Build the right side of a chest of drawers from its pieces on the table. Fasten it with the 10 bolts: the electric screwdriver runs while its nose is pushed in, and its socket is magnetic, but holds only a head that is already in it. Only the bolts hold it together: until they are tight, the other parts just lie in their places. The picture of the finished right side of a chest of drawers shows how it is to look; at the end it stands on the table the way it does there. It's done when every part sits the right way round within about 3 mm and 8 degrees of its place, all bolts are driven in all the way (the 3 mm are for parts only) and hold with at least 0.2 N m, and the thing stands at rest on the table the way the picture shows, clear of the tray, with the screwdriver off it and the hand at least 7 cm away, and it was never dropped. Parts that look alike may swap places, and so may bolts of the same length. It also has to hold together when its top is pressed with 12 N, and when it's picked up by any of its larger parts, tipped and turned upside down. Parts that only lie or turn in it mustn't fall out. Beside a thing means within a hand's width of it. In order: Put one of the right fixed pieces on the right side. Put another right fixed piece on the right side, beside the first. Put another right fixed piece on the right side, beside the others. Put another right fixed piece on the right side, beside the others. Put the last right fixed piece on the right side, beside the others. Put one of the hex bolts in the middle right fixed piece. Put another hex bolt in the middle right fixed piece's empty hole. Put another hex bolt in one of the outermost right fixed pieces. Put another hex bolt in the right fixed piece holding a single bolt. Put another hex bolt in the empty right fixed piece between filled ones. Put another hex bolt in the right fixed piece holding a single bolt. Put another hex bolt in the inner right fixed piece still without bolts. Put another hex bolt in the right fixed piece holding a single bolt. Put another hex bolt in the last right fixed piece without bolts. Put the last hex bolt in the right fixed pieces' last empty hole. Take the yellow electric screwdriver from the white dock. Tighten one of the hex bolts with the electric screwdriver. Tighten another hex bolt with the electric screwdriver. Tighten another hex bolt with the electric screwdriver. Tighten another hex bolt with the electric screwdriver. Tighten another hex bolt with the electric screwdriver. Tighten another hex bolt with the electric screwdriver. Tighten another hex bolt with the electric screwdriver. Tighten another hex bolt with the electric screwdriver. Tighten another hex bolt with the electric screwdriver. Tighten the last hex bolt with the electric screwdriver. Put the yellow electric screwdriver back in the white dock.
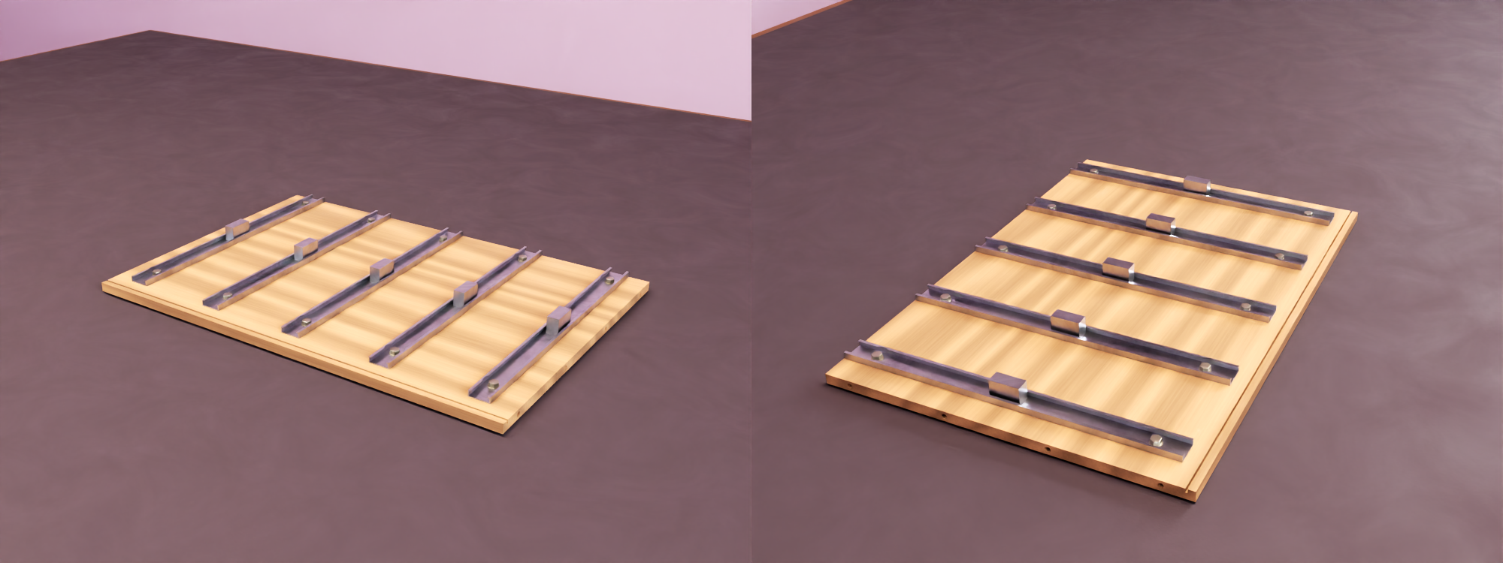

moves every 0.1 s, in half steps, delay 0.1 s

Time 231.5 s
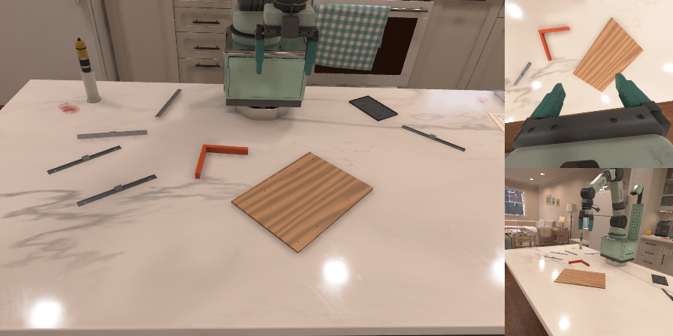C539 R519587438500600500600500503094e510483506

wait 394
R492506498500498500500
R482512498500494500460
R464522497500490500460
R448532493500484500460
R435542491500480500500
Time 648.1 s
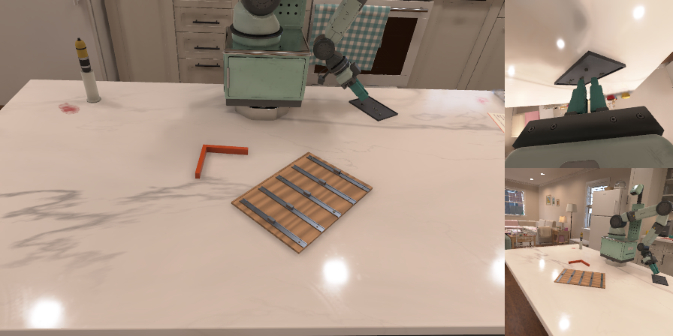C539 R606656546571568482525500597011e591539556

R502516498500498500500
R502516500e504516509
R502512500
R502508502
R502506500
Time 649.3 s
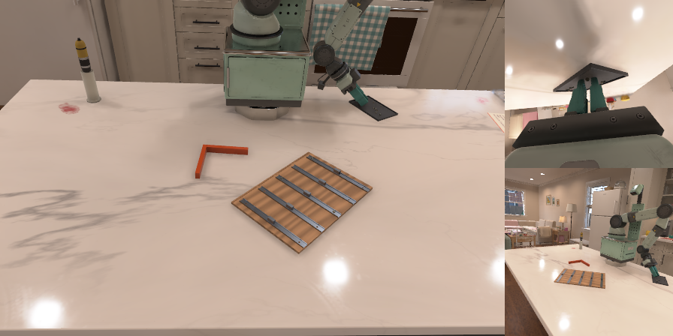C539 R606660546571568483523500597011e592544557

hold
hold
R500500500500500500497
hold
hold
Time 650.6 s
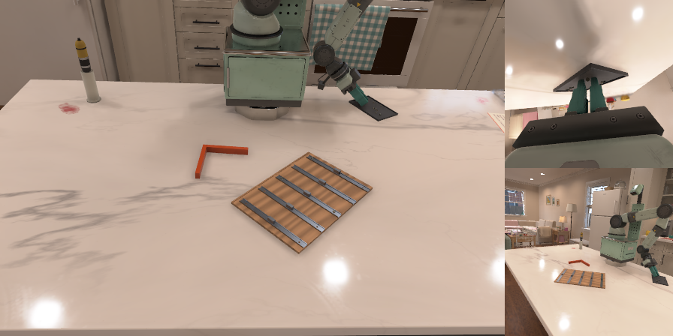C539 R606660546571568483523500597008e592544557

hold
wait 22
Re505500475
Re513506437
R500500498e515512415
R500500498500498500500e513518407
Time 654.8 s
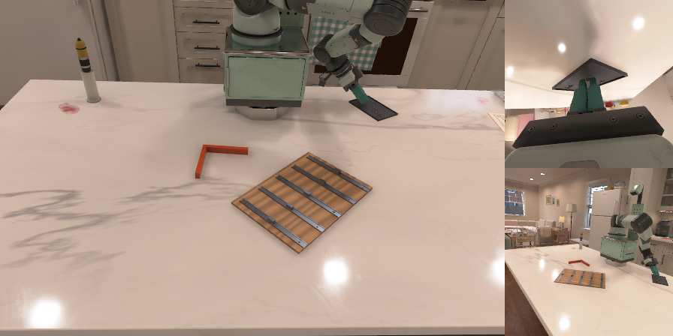C539 R607659546566573483520505598007e587565495

R519494516483478554500
R520498521484474560500e503420546
R522498521487472563500
R522500521491470563500e506472538
R522502523495470562500
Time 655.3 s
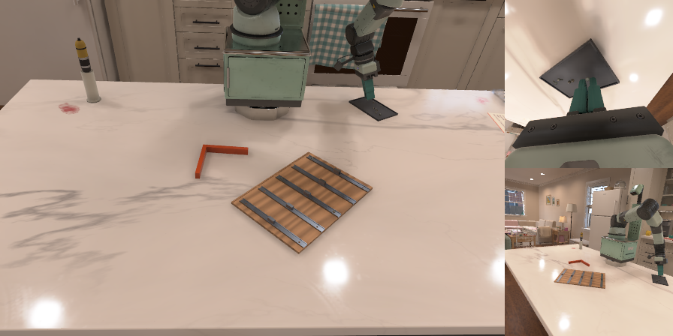C539 R612658550527594480491523597007e588544505

R521504527498470561500e520544522
R517504526500470557500
R512506519504474550500e520576514
R510510512504480538500
R505512507503488527500
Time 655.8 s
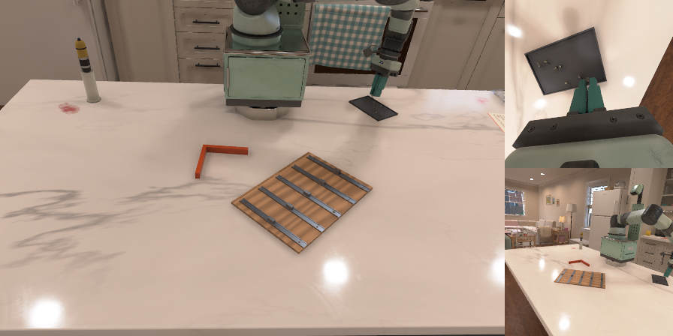C539 R618659557480596481457509590007e593556511

R501510504503492517500
R500508500500496508500
R500504500500498502500
R500502498
hold
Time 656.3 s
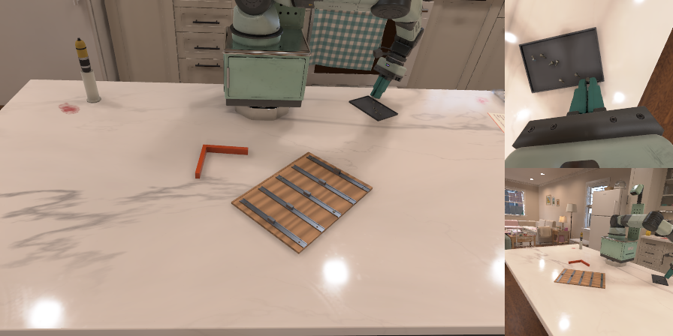C539 R618661558468593481450500586007e595563514

hold
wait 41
R502500500
R502502502
R502504502
R500504502
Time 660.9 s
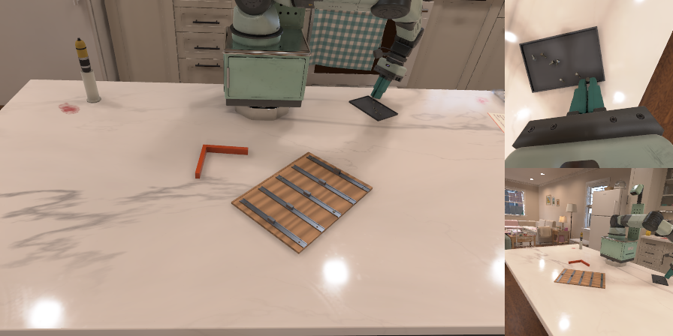C539 R618661558468593481450500586007e595563514

R500504502
R500506502
hold
R502502500
hold
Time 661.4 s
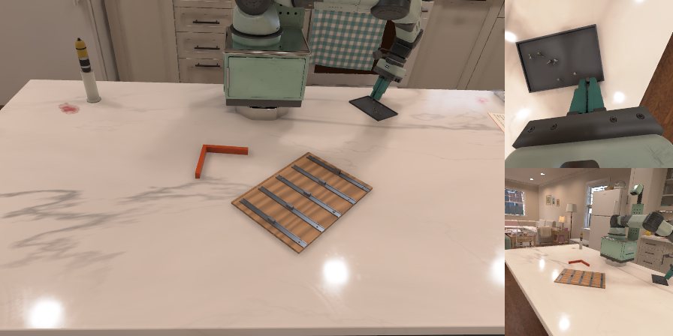C539 R618662558468593481450500586007e595564515

R500500500500500502506
hold
hold
R500500500
hold
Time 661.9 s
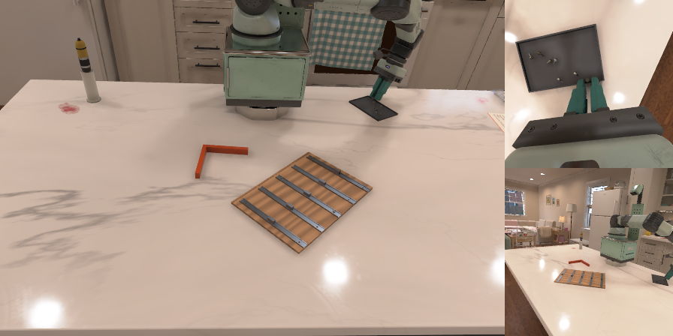C539 R619662558467592481449500586013e595565515

hold
hold
hold
hold
hold
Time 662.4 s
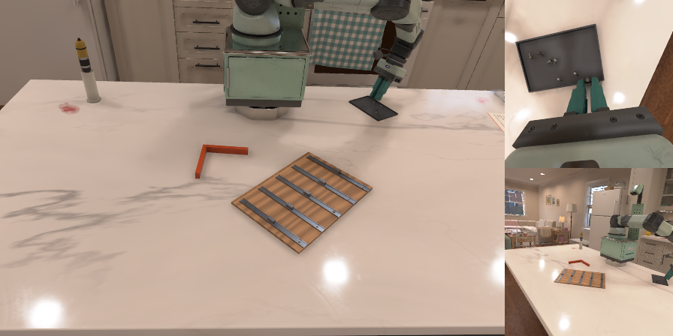C539 R619662558467592481450500586013e595565515

hold
hold
hold
hold
hold
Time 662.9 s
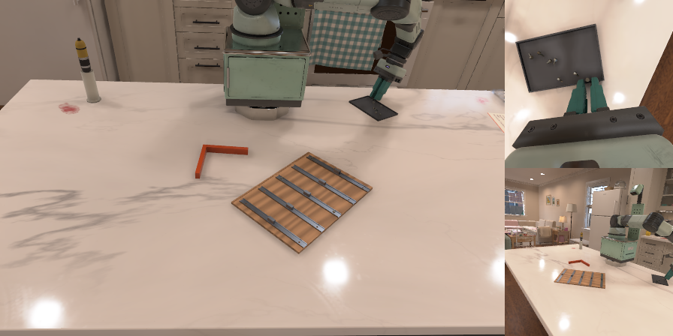C539 R619662558467592481450500586013e595565515

hold
hold
hold
hold
hold
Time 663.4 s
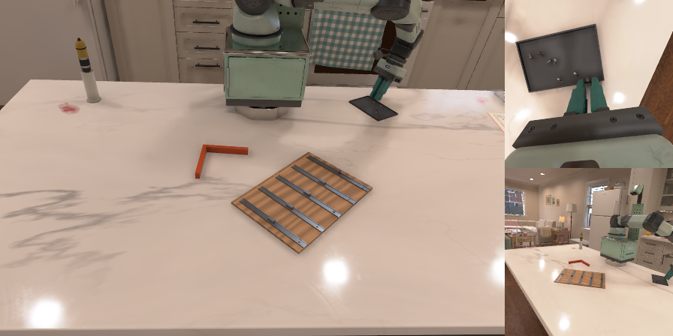C539 R619662558467592481450500586013e595565515

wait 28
R500500500500498498500
R498498500503492495500
R498498500506486491500
R496498499509482488500
R496496499511478486500
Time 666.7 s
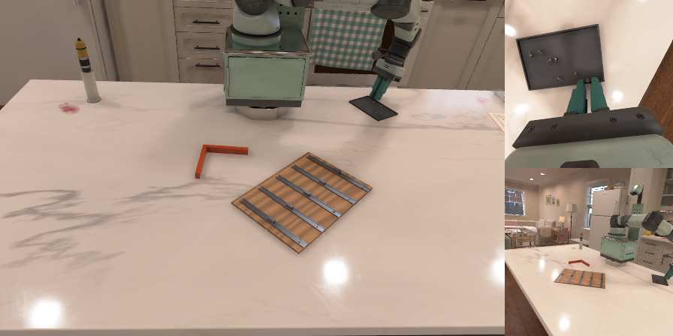C539 R618662558472594481445500583013e595563513

R496496499513476484500
R496496499513476484500
R496498497515474487500
R496500497515474487500
R497498495515476487500
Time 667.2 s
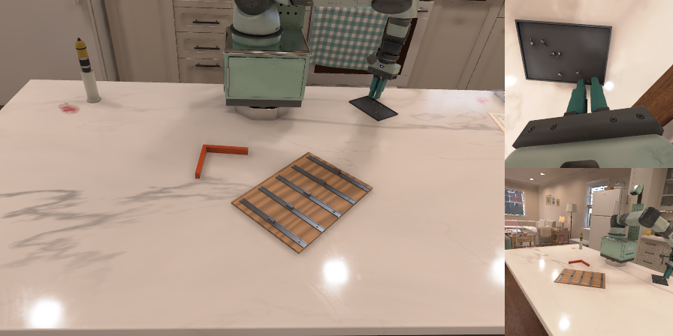C539 R617661558489599488428500569013e591558505

R497498495515478489500
R499500496512482492500
R498500498509486494500
hold
hold
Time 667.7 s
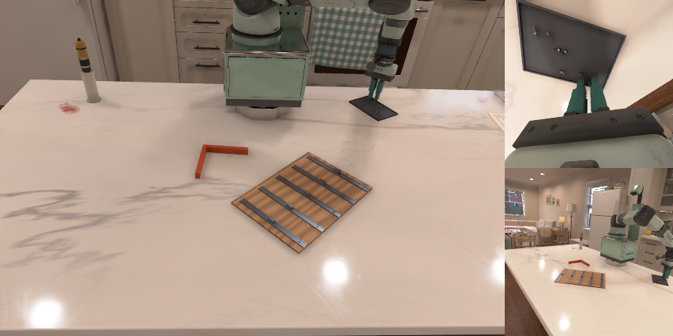C539 R617661557500600499416500554013e588556497

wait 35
R502498502
hold
hold
hold
hold
hold
hold
hold
hold
R500500500500500500487
hold
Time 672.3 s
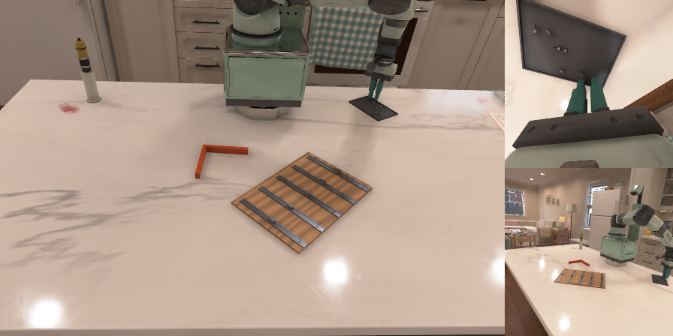C539 R617661557500600499416500554013e587556497

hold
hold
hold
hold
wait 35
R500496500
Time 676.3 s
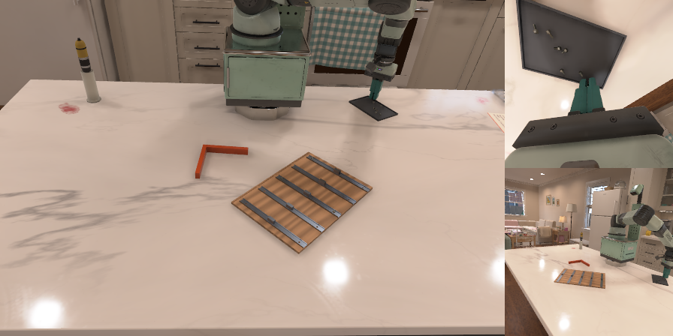C539 R617661557500600499416500554004e587556497

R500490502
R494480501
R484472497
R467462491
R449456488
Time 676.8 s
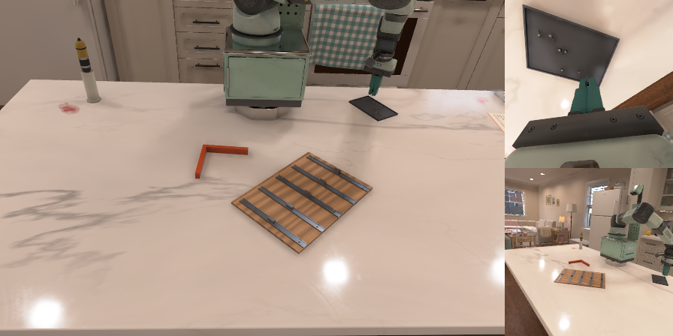C539 R614656556500600499416501554004e586552496

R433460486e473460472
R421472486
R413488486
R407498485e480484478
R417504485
